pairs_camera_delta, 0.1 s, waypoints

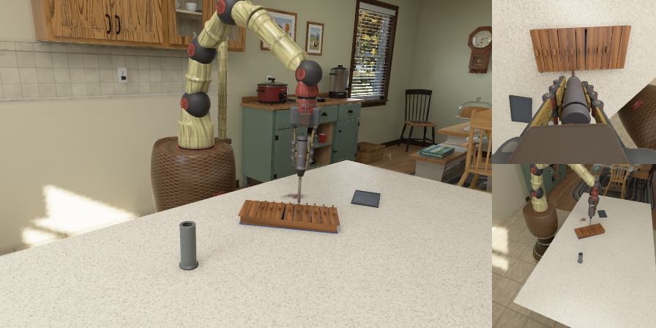R 183 -11 1132, -3 95 30, -98 -8 16, 32. Base. Camera 474, 2 -96 -27

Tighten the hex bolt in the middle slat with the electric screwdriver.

position x=-1 y=+0 z=-1 rotation rx=-0.2 ry=-0.1 rz=+0.0 grip=-32 | base forward=+0 left=-1 turn_left=+0.0
